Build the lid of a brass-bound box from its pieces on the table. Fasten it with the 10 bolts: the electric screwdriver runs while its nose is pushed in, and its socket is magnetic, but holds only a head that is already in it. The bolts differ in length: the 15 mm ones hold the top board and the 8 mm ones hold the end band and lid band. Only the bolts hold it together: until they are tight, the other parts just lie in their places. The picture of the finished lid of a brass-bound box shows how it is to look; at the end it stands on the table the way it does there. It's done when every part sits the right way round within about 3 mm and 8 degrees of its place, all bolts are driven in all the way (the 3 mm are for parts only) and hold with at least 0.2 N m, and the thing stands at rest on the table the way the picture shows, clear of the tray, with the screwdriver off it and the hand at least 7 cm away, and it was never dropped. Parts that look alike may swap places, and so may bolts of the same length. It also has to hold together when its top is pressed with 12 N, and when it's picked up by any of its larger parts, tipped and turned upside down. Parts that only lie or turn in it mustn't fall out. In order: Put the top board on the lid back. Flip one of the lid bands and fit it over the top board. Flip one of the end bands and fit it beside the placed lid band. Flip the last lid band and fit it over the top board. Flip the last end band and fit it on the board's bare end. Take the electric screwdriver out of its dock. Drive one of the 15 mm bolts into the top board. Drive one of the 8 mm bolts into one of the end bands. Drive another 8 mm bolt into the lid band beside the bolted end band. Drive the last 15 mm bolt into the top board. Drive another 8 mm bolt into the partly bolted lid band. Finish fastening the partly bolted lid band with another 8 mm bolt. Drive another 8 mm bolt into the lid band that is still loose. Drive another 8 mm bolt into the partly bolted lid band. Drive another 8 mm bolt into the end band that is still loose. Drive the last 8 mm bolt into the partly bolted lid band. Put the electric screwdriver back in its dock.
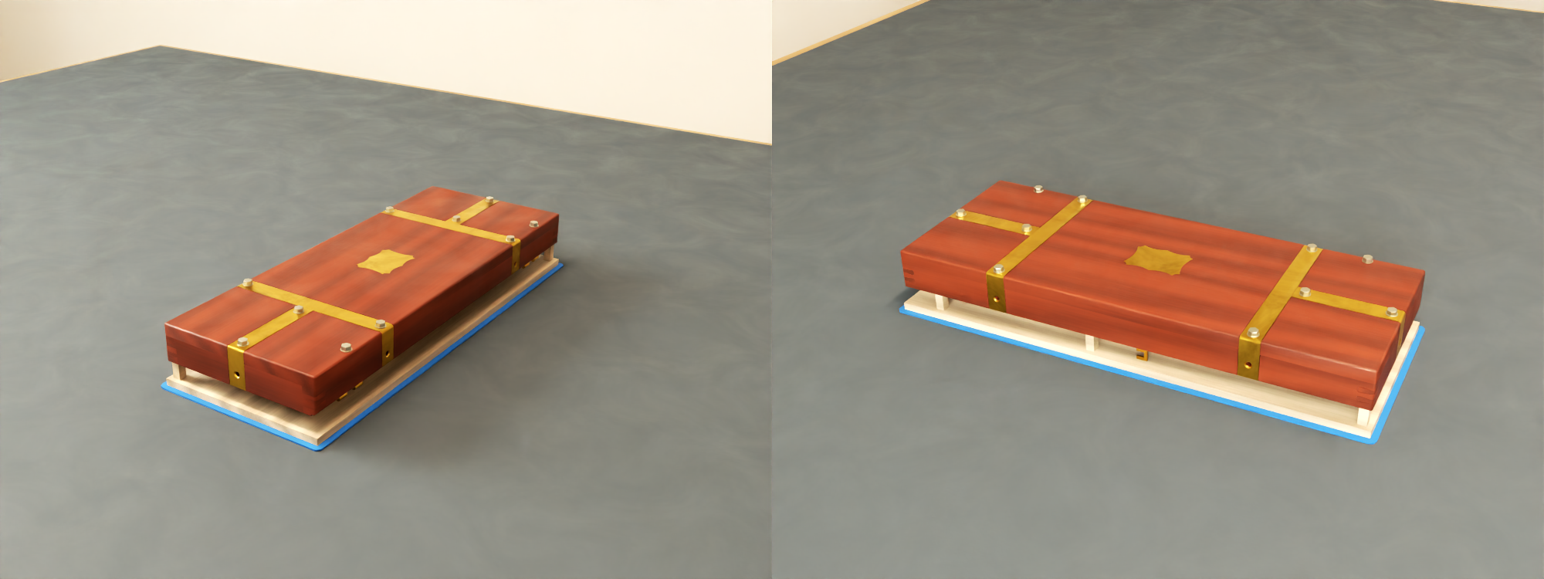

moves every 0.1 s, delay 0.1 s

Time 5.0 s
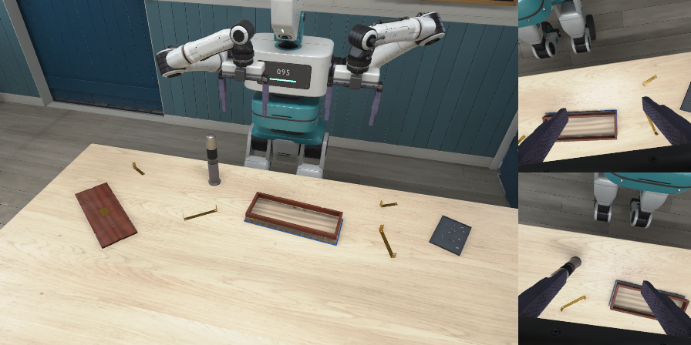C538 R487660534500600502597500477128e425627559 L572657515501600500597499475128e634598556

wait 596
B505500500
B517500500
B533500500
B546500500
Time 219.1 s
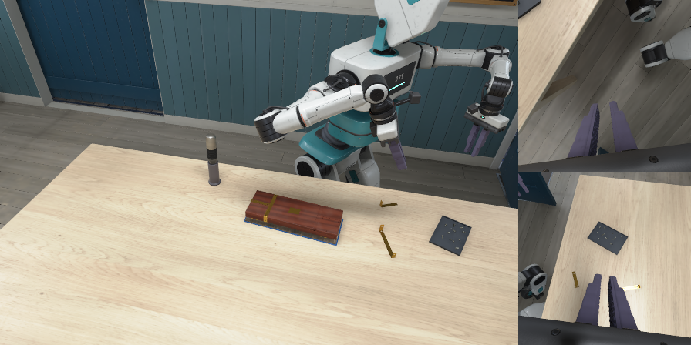C538 R602668470547588494475508404013e509644485 L696704533500600501455499589019e728641606

R495500501501501500500 L498500496 B515499419
R495501500 L497500497500501500500 B516499417
R496501500500501501500 L497500498 B516499417
L499500498 B516499417
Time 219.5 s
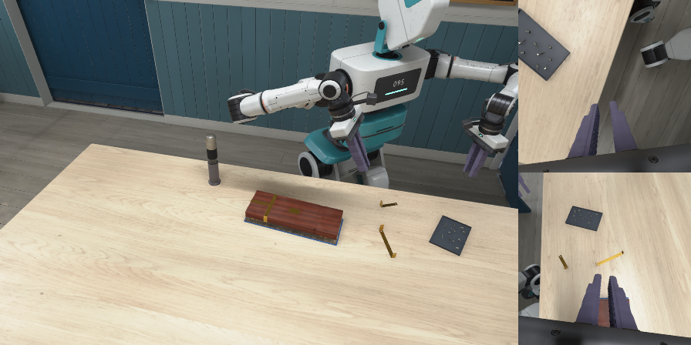C538 R574668468544588483450508414013e488643508 L681705504500600502481498598019e731641566

B515498418
B515498420
R502500499 L501500502 B515499423
R504500499500499500500 L504500502 B514500426
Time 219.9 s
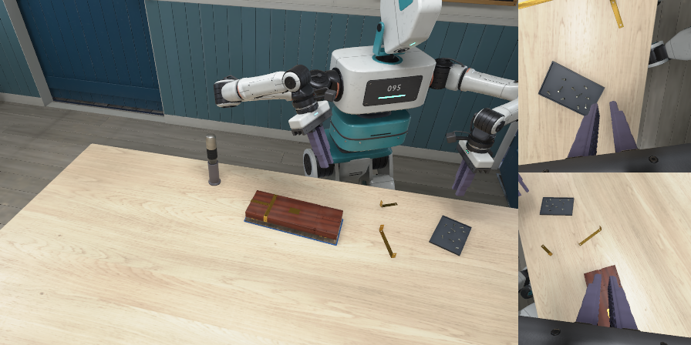C538 R548668473538588472430508429013e474643533 L660705481500600502506498600019e723641528

R505500498 L506500502499499500500 B513499429
R505500497500498500500 L505500503500498500500 B513499434
R505500495 L505500503500498500500 B512499439
R507500494500498500500 L507500503500498500500 B510500444
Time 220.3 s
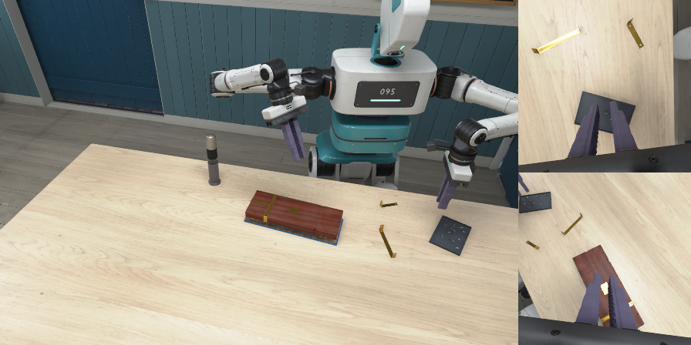C538 R529668480532588465418508443013e468644553 L642705466501600502525498597019e712641498

R508499494500498500500 L509500503500498500500 B509500450
R508499494500498500500 L510500503500497500500 B508500457
R508500492500497500500 L510500502500497500500 B507499463
R508501491500497500500 L510500503500497500500 B506500470
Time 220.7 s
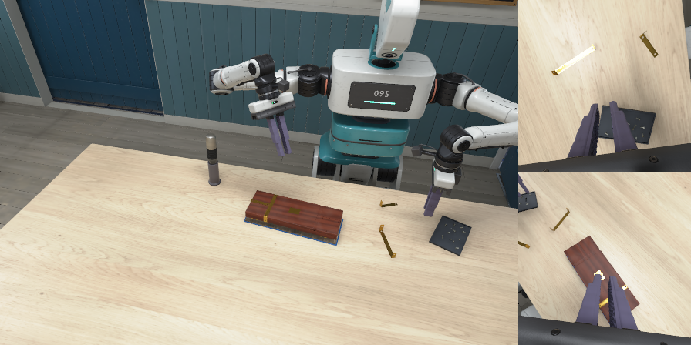C538 R519668485528588462412508453013e466647564 L629705459501600502535498594019e702642481

R508500491500497500500 L511500503500497500500 B505500478
R510500490500497500500 L513500503500497500500 B503500486
R511500490500496500500 L514500502500496500500 B501500493
R510500490500496500500 L513500503500497500500
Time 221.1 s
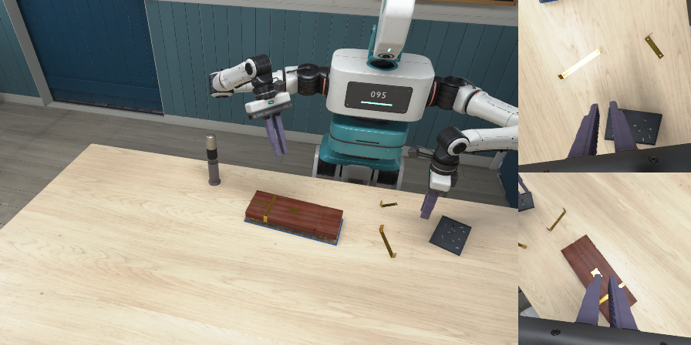C538 R518668484528588462412508454013e466649563 L628705457501600501536498593019e700642474

R508500492 L511500503500498500500
R505500495500499500500 L507500501500498500500
R503500497500499500500 L503500501
hold
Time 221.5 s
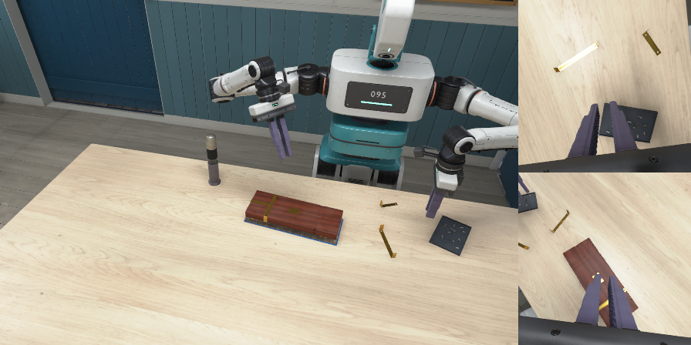C538 R521668482529588463413508451013e467651557 L631705458500600501533499594019e704642477

hold
hold
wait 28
R500500500500500500504
R502501499500499501500 L502497500500499501500
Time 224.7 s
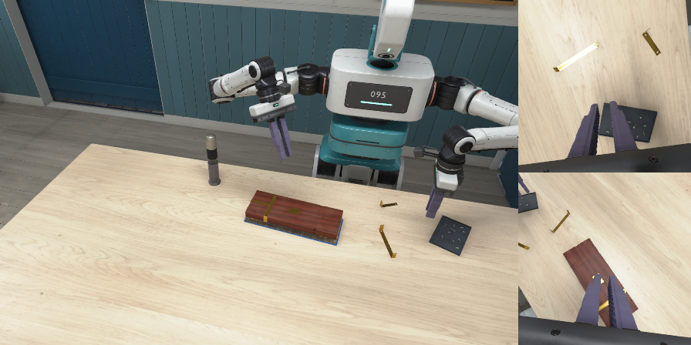C538 R521668481529588463413508451013e467651557 L632705458501600501533499594019e704642477

R506503498500498501516 L504492499500497502500
R514508496500495503500 L511483497500493503500
R522513493501492505520 L519474495500489505500
R530518490501489507500 L524470494500487507500
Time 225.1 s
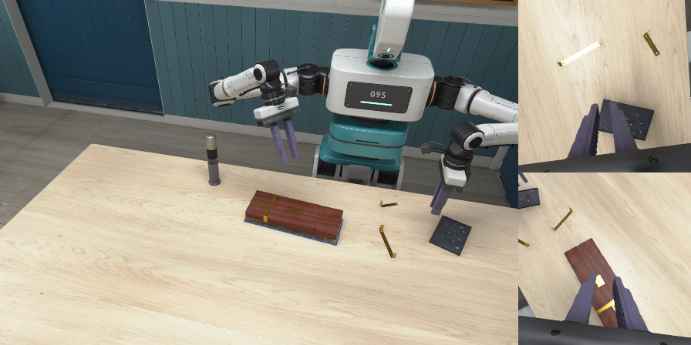C538 R525671480528589465416505446040e468652553 L635699457497600501526500597019e707641479

R537522487501486508520 L526471494500486508500
R542524486501485509500 L522478495500489506500
R544525486502484509520 L516486496500493503500
R544525485502483509500e527500454 L509493497500496502500
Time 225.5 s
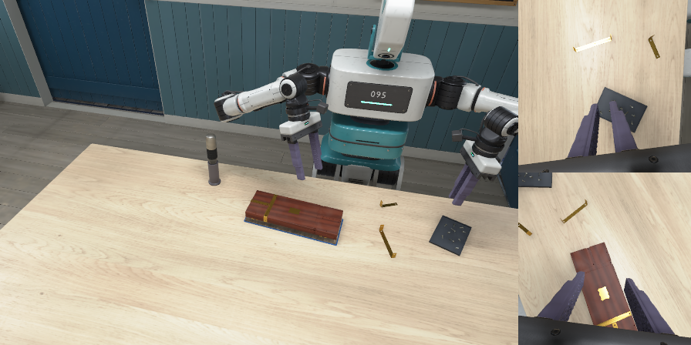C538 R542680475524593472429497430080e474657534 L645688455487599499508502600019e719640489

R543526485502483509519e528495459
R544526485502483508500
R544526485502483507514
R544526485503483507500
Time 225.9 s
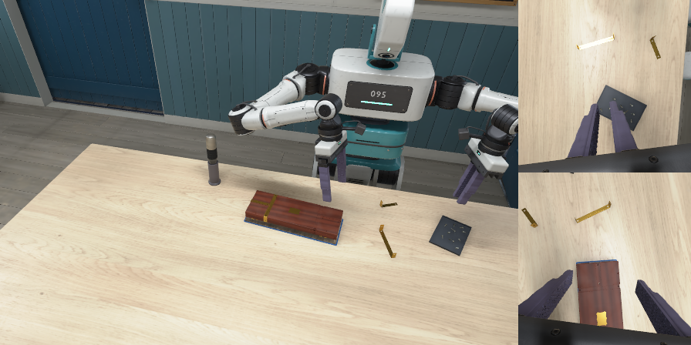C538 R561692468517597482451492413119e488657515 L647687454485599499506502600019e720639491

R544526485503483507505
R544526485503483506500
R543526485504482505500
R542525485504482505500
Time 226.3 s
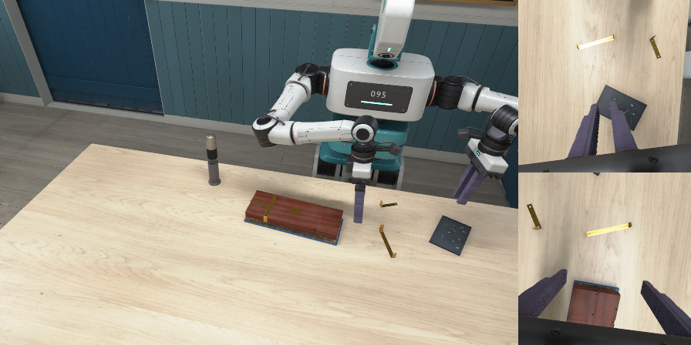C538 R580703462510599491476493403128e507658500 L647687454486599499506502600019e720639491

R542525485504483505500
R538525486503485504500
R532524488503488502500
R522522492502491501500
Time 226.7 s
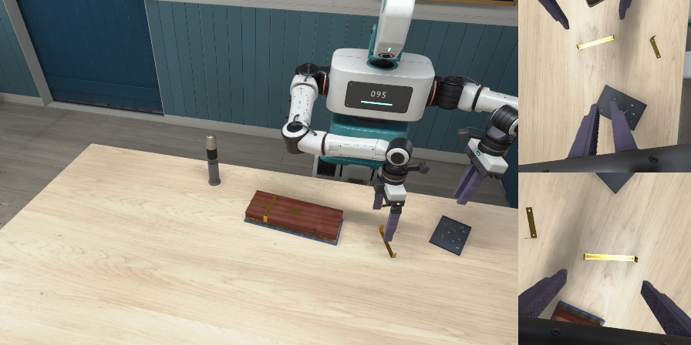C538 R598714456503600499500499400128e529659493 L647687454486599499506502600019e720639491

R514519495501495501500
R507514496500498500500
R503509498
R501505500
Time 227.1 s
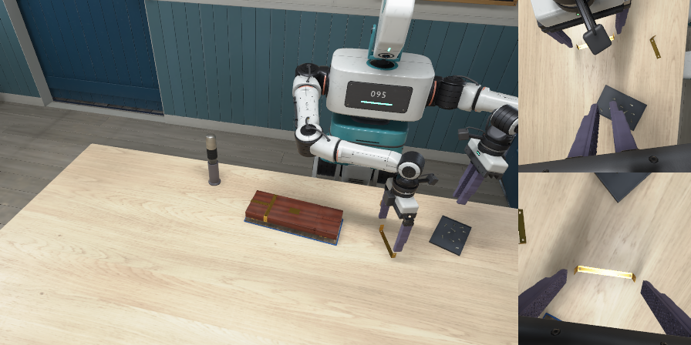C538 R603721453502600501508501400128e539661492 L647687454485599499506502600019e720639491

R500502500
hold
hold
hold
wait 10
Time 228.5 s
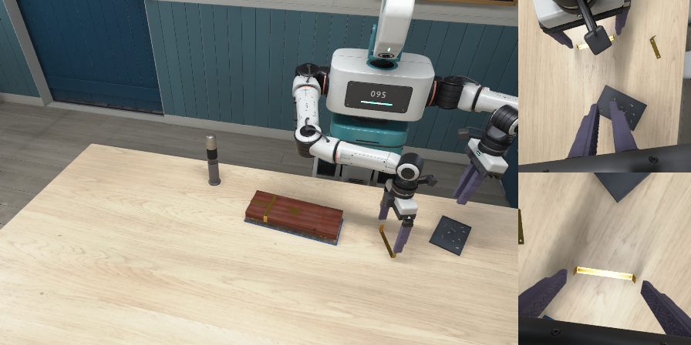C538 R603722454502600501507501400128e539661492 L647687454485599499506502600019e720640491

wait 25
R500502500
R500505500
R501508500500499500500
R501510500
R501511500
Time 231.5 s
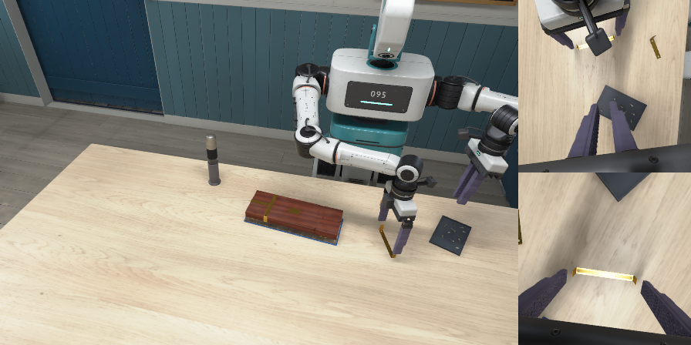C538 R603724454502600501508501400128e539662492 L647687454485599499506502600019e720640491

R500510500
R500508500
R500505500500500500460
R500502500500500500460
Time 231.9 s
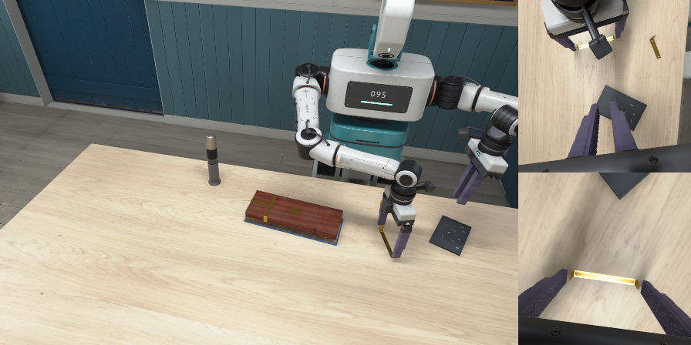C538 R603729454502600501508501400128e539664493 L647687454485599499506502600019e720640491

R500500500500500500460
hold
R500500500500500500460
R500500500500500500490
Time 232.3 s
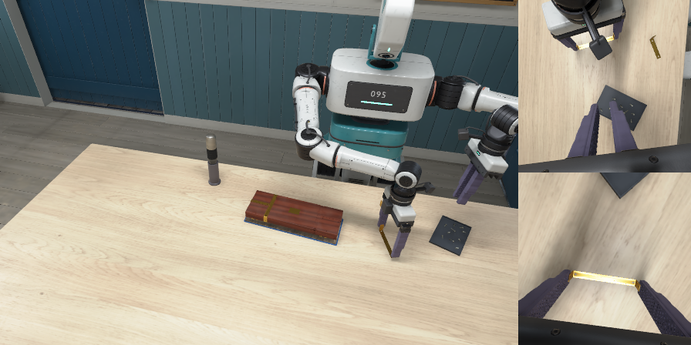C538 R603729454502600501508501400117e539665493 L647687454485599499506502600019e720640491

R500500500500500500490
R500499500500500500490
hold
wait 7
Re500487497
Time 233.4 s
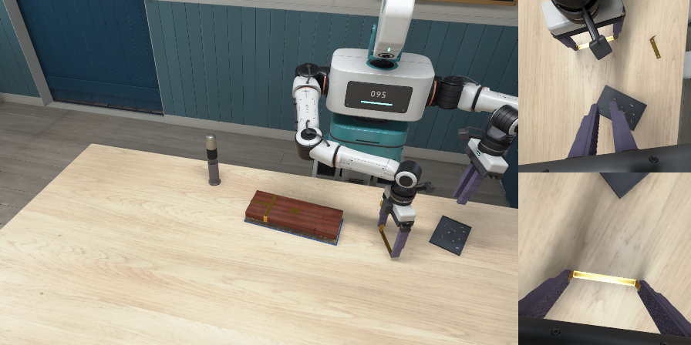C538 R603729453502600501508501400116e539664493 L647687454485599499506502600019e720640491

hold
hold
hold
hold
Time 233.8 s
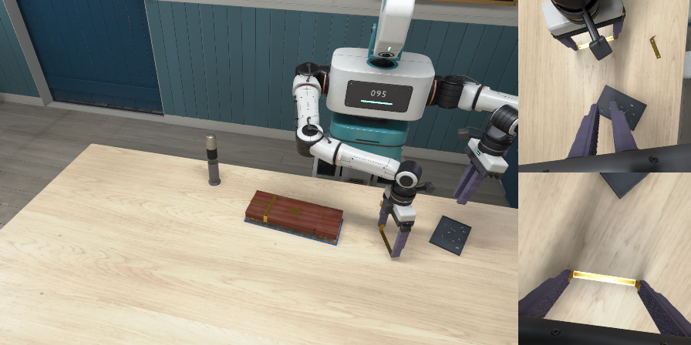C538 R603729454502600501508501400116e539661492 L647687454485599499506502600019e720639491

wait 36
L500500500500500500503
R500499500 L498499499501499501500
R500497500 L496498498501499502512
R500492500 L492496495502498505500
R500488500 L487493493503497508521
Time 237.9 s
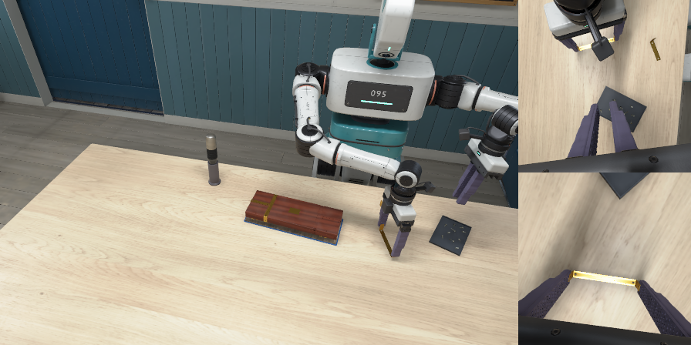C538 R603728453502600501508501400116e539661492 L646687454484599500505501600025e720639491

R500484500 L482491490504495512500
R499481501500501498500 L478489488505494515516
R498480502500504495500 L476487487506494517500
R496481504499507491500 L474486487507493517515
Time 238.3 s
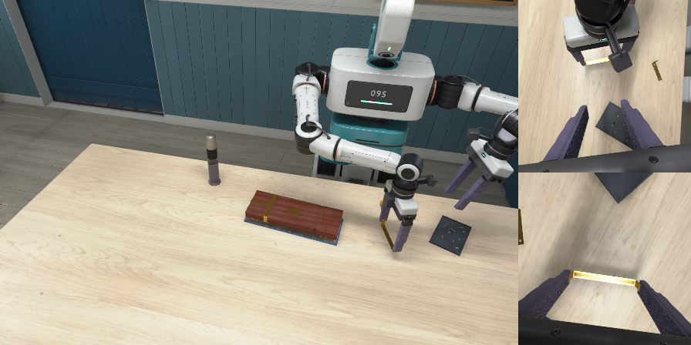C538 R603722454503600501508500400116e538658491 L639683450467594504498495600062e719640490

R495483506499509487500 L473486489508493517500
R493484508499511484500 L472487492508494517516
R492484509499512482500 L472490496508494517500
R492485510500512480500 L471493501509494517515
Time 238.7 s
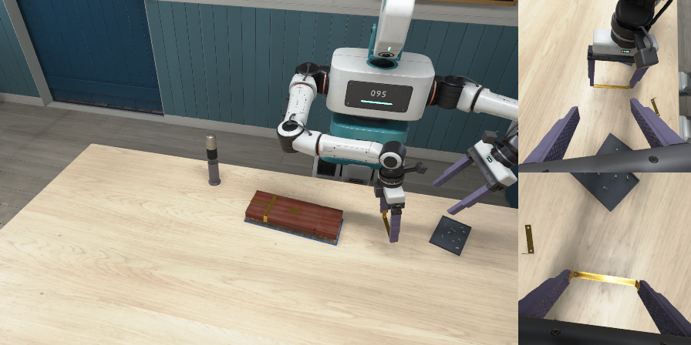C538 R601714456521598497494498400116e523659494 L627677445444582510491482598093e718643488

R492485510501512479500 L471494506509495517500
R492485509502512479500 L470496510509495517512
R492484509503512479500 L472498514510495517500
R491483509504511479500 L476500516511496517506
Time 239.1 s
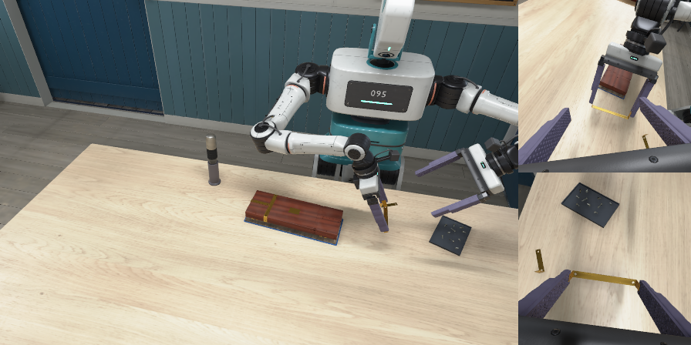C538 R597707460549587490475503403116e504667505 L614675447424564515490466594120e718648488

R491483509504511479500 L480502518511497517500
R491483510505510479500 L483503521511497517500
R491482510505509478500 L486504523511498517500e509512513
R490482509506508478500 L489505524512498516500
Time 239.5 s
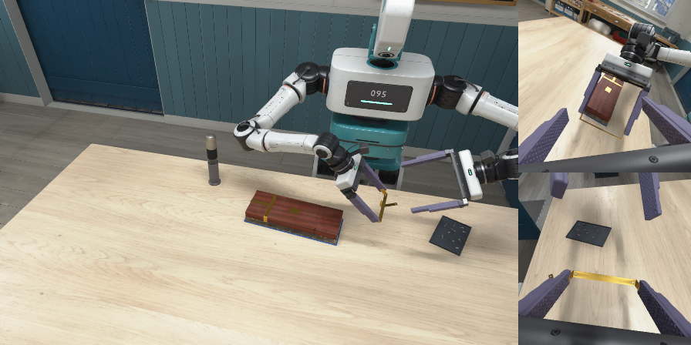C538 R593699465572568485463519409116e490675520 L605675455410540519496449586126e721654492

R490482510507507478500 L489506525512499516500
R490482510507507478500 L489506525511500515500
R490482510508506478500 L487506522509500513500
R489481510508505477500 L485504519508500511500
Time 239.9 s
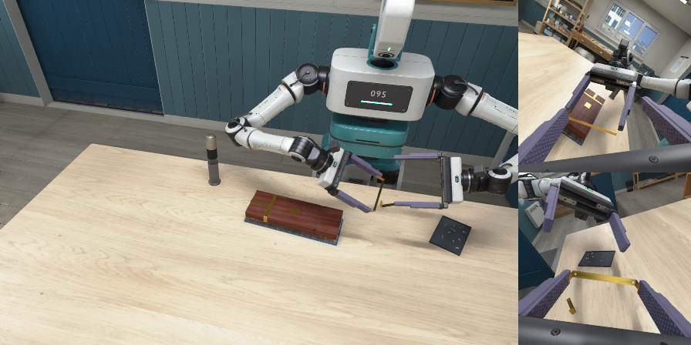C538 R588692469588543481462540417116e482681536 L600678466403514522508435576126e723661497

R488481510508504478500 L485503513506500507500
R488481510508503479500 L486501509503500504500
R490484508507502481500 L490500506501500502500
R491487507506501484500 L493501503
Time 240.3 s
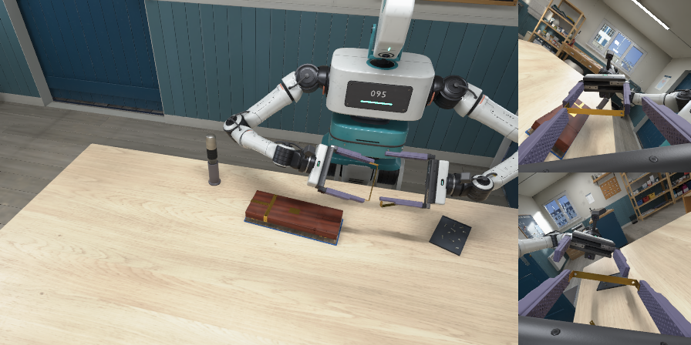C538 R582683473596515478474561425116e480687550 L594679472403500523516430570126e721667497

R494490505504500489500
R497494503503500493500 L499500500
R499497502
R500499501500500499500
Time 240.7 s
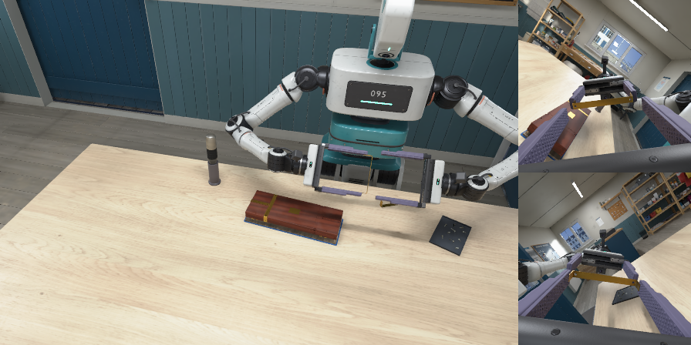C538 R579679475597499478485570430116e482691556 L592679473403499522517430570126e720668497

R500500500
hold
hold
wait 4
L498500500
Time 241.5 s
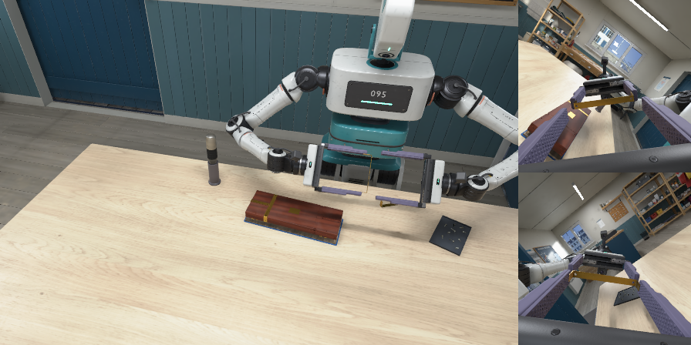C538 R579679475597498478485570430116e482691556 L592679473403500522516430570126e720668497

L495500500
L490499501
L487499502
L486499502
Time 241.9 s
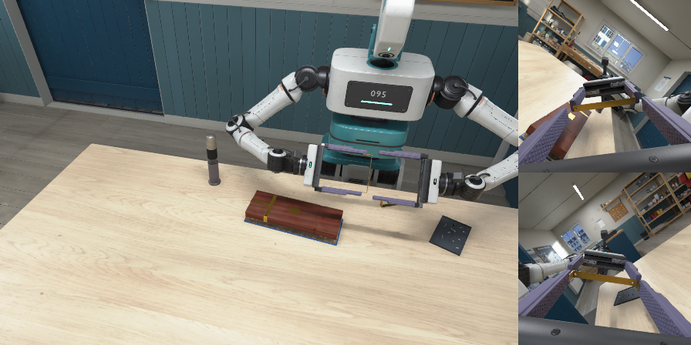C538 R579679475597498478485570430116e482691556 L589679473403499522517430570126e719669495

L488500501
L491500501
L495500501500499501460
L498500501500499501460
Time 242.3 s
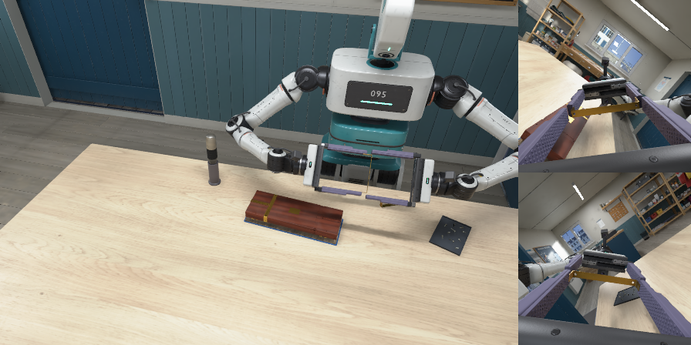C538 R579679475597498478485570430116e482691556 L584679473403499522516430570126e716671493

L500499500500500500460
L500499500
L500500500500500500460
L500500500500500500490
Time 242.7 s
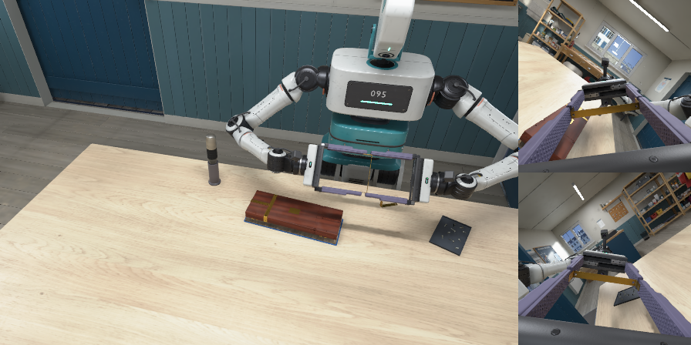C538 R579679475597498478485570430116e482691556 L584679474402499522516430570116e716671493

L500500500500500500490
L500500500500500500490
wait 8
Le498518507
hold
hold
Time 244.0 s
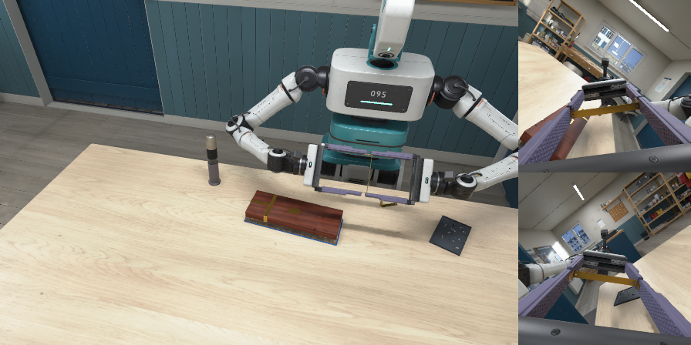C538 R579679475597498478485570430116e482691556 L584679474402499522516431570116e716674494

L500500500
hold
hold
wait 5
R500500500500501499500
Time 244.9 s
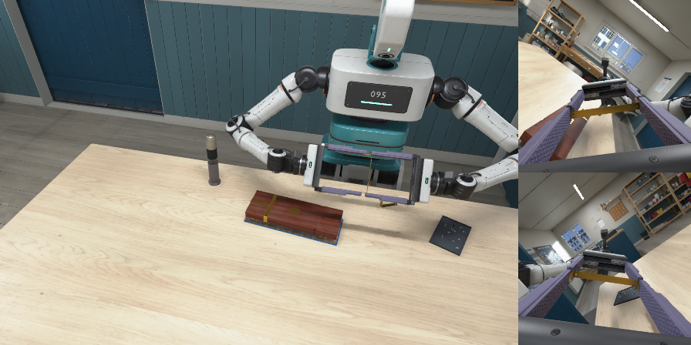C538 R579679475597499478485570430116e482691556 L584679474402499522516430570116e715676494

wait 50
R500500500500500500515
hold
hold
hold
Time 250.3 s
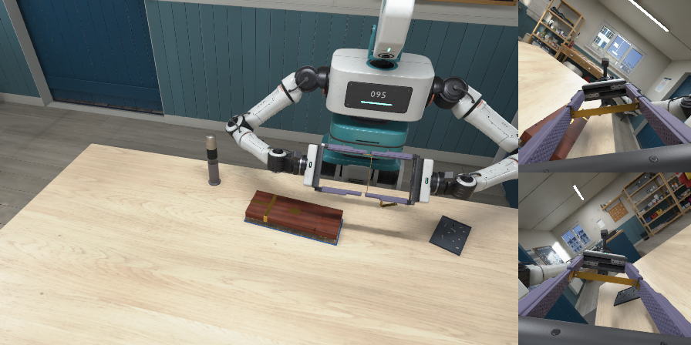C538 R579679476597498477485570430116e482691556 L584679474402499522516430570116e715676494

hold
hold
R499500500 L501500500
R497500500 L502500500
R494499501 L504500499
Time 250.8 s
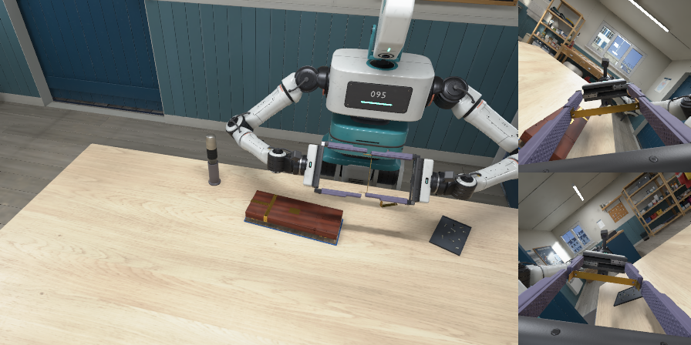C538 R579679476597498477485570430128e482691556 L584679474402499522516430570116e716676494

R489499502 L506500498499500499500
R482498501500500502500 L506502498498500498500
R475495498500501505500 L503504499496501496500
R467491494501503508500 L498508499493501492500
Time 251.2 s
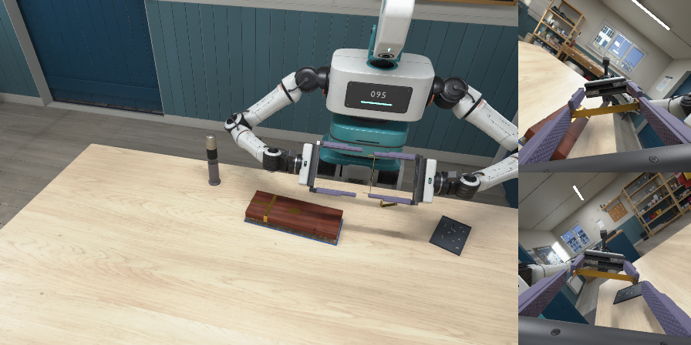C538 R574679476597499477484570430128e480689559 L586679473402501522515431571116e717674495

R460488491501503511500 L492511498490501488500
R455485487501504514500 L487513500487502486500
R452482484501505516500 L482515500485503484500
R450482486501505517500 L481515501485503482500
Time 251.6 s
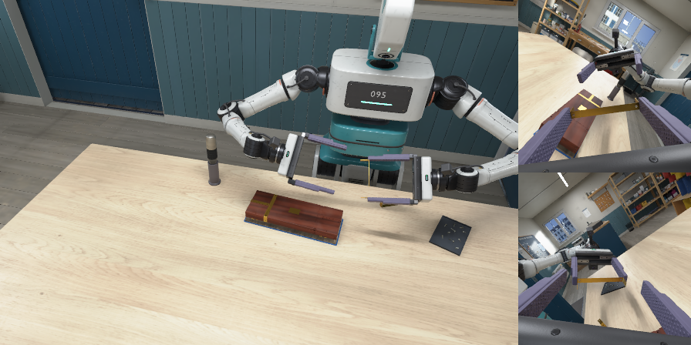C538 R557673472595515472470567432128e473677560 L583684473404519523507440580116e715668490

R449484490501504517500 L481515500485504482500
R448486495501504517500 L481515500485505482500
R446489500501505517500 L481516499485505482500
R445491505501505517500 L482516499485506481500
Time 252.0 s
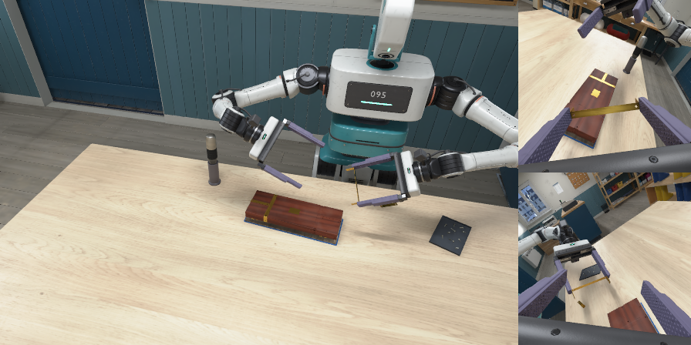C538 R535666468586539467449558436128e469665559 L574690473415548521499459591116e704656477

R444492509502504517500 L482515499486507481500
R444494513502504518500 L483514499487508481500
R445496517502503518500 L483514499488509482500e449471485
R448499522502503518500e498484515 L483513499488509482500
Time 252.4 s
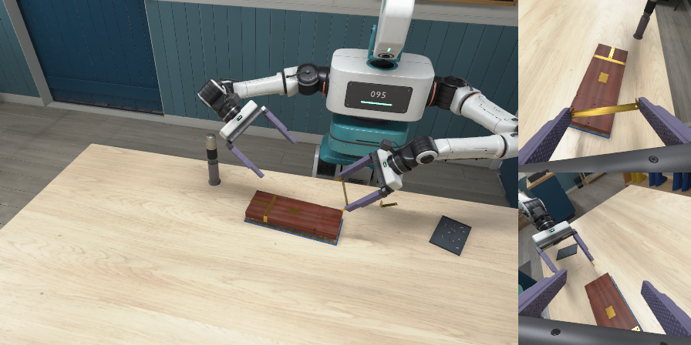C538 R511662472570560462431543441128e467656562 L566697472434574516501480598116e685644467

R450503526502504518500 L484513499488510481500
R452507531503504517500 L484514500490510481500
R455506536502503517500e502480535 L484511500491510481500
R460508535503502516500 L484512500491511481500
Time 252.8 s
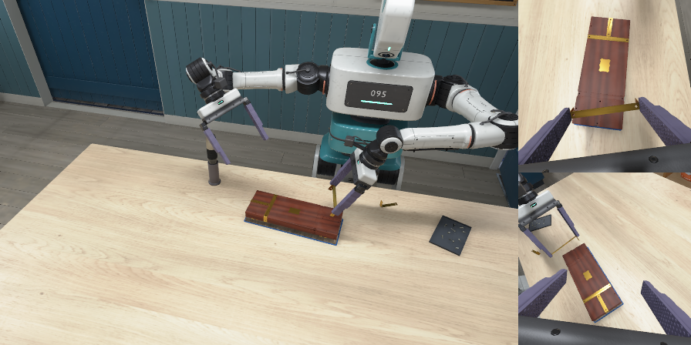C538 R489662483550577461419525447128e466648572 L559703472460591510513494599116e660634464

R466507530503502513500 L484512500492511482500
R475505522502502510500 L486513499494510483500
R484503514501501507500 L489515500495508486500
R491502507 L492515500496506490500
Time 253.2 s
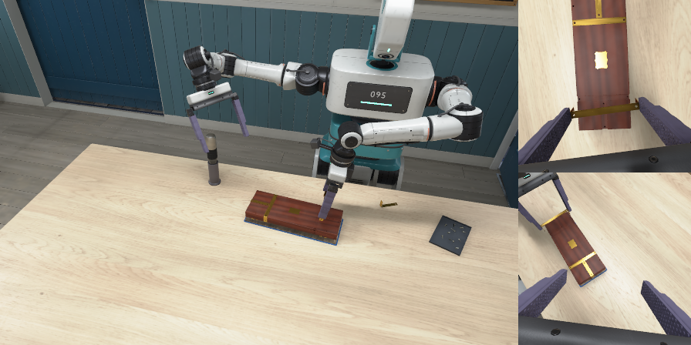C538 R474665496532587462414510450128e469639586 L552708472489599504528499596116e634632470

R497501503 L495514499497504494500
L497511500499502497500
L499509500
L500506500
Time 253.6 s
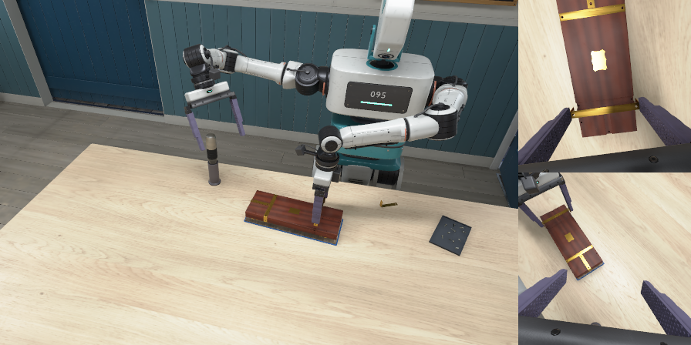C538 R472666498529588462414508450128e469637589 L549714472500600501534499594116e624635474

L500502500
hold
hold
hold
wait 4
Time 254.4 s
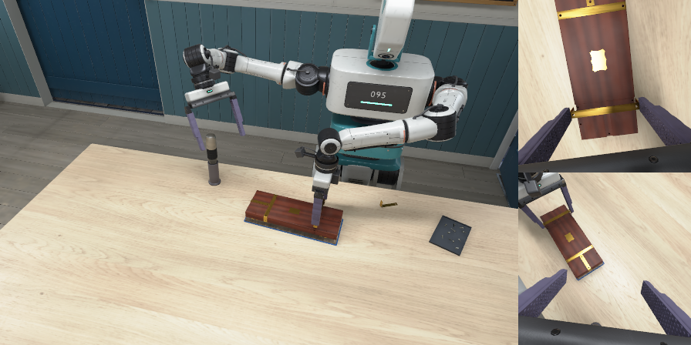C538 R472666498529588462414508450128e469637589 L549716472500600501534499594116e624636474

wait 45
L500501500
L500502501500501500500
L500503501
L499503500
L499503500
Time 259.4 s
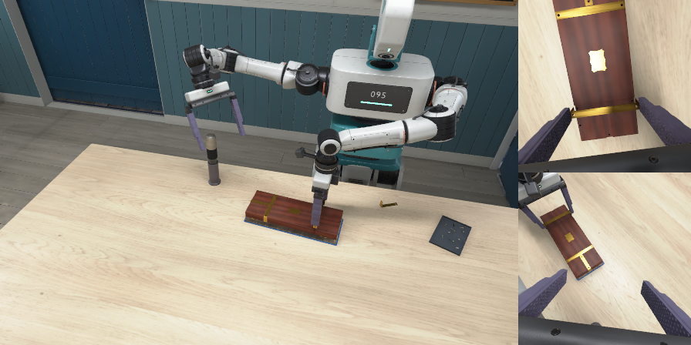C538 R472666498529588462414508450128e469637588 L549716472500600501535499594116e624636474

L500503500
hold
L500502499
L500502499
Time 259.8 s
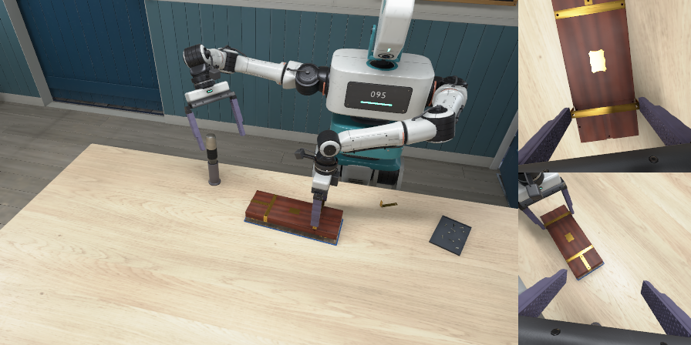C538 R472666498529588462414508450128e469637589 L549717472500600501535499594116e623637474

L500503499
L500500500500500500500
hold
hold
